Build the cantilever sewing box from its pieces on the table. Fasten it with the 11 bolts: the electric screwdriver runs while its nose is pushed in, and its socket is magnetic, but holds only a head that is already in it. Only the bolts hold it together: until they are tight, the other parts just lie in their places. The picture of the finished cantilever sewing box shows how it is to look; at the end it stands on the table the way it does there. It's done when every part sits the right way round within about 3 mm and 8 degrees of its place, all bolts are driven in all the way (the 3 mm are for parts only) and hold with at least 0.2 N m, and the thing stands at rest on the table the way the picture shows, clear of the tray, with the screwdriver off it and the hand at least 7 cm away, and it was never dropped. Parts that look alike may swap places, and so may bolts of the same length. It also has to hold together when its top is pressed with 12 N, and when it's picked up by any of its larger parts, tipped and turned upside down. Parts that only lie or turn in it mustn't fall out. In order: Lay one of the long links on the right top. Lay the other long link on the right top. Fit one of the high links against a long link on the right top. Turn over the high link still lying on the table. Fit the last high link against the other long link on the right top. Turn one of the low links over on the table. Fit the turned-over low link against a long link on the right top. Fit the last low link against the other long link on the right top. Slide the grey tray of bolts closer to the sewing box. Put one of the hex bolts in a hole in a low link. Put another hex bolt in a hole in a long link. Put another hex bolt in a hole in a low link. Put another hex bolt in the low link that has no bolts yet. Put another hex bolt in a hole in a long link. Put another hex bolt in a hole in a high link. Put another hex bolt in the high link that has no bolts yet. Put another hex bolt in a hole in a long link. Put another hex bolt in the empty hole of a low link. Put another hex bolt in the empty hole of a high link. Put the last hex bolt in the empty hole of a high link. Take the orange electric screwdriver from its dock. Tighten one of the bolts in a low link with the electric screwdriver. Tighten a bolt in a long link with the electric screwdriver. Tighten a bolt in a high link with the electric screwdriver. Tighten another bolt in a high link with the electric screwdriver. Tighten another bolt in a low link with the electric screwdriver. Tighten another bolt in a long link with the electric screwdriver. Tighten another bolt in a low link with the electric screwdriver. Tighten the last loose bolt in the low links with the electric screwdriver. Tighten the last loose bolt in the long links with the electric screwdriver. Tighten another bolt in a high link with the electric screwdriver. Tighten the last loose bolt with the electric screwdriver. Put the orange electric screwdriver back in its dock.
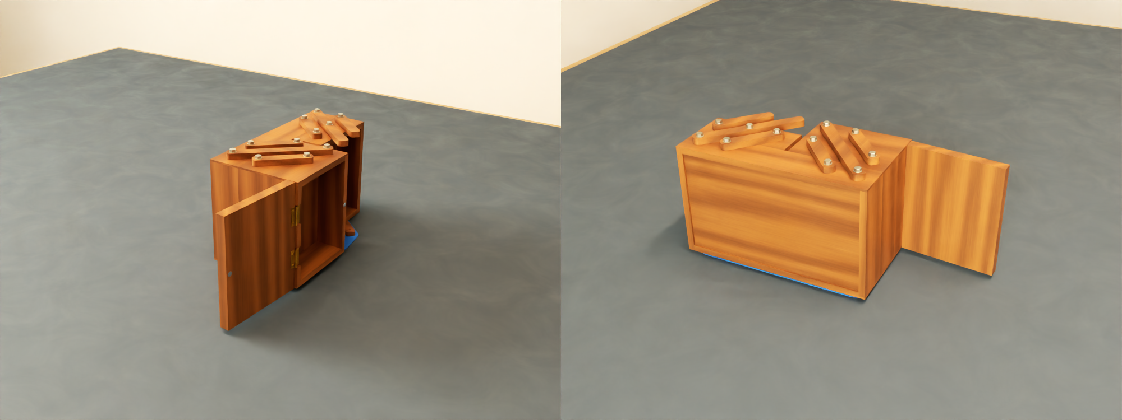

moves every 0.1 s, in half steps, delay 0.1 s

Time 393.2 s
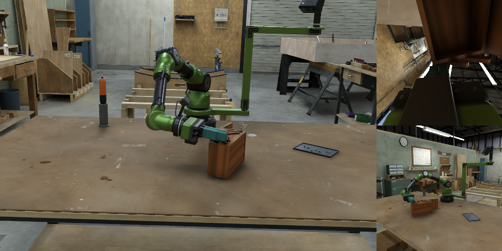C514 R535577529596513474526500596006e486526609

hold
hold
hold
hold
R500498500
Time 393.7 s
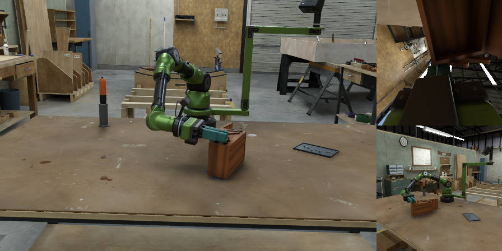C514 R535577529596513474526500596013e486526609

R500490500
R502480501
R508470503501500503500
R520468506502500508513
R543476515505498521500
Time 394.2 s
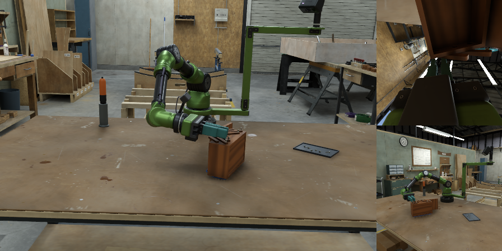C514 R536573530596513474526500596013e487523610

R565486525509498530500
R583490534510498538500
R590494542511498544500
R588494548512498547500
R584494554512498547500
